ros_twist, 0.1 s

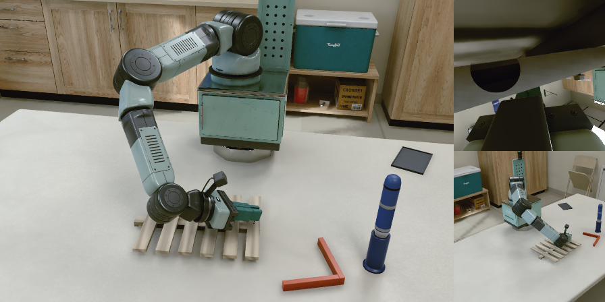R 421 82 53, -47 81 -35, -86 -50 0, 6. Camera 1276 149 682, -87 -14 -47, -16 99 1

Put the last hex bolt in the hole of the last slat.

twist: {linear: {x: 0.000, y: 0.000, z: -0.015}, angular: {x: 0.00, y: 0.00, z: 0.00}}
gripper: {position: 0.000}
